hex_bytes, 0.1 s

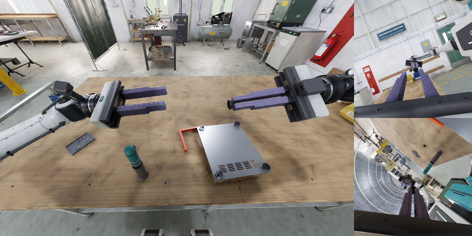R 158 191 244, -98 20 -1, 11 49 -86, 8. L -40 178 249, 99 -17 -4, 0 25 -97, 38. Base. Head 0 45. Camera 536, 0 71 71, 100 0 0

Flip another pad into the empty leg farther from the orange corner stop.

7C07D891784F777803FFE800800800800800800B31800800800800800
